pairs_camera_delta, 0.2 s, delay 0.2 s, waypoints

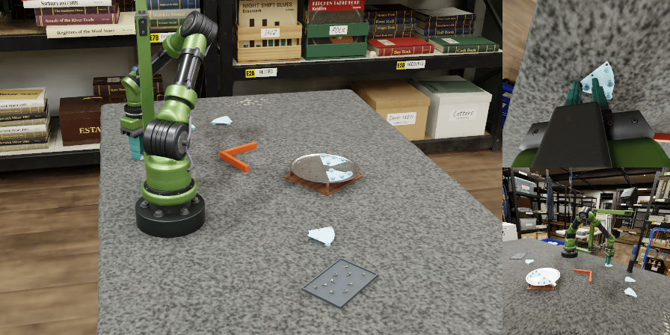R -336 -43 1857, -1 90 43, 56 -35 75, 23. Camera 1534, 1 -90 -43

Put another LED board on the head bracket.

position x=+0 y=-1 z=+0 rotation rx=+0.0 ry=-0.4 rz=-0.2 grip=-12
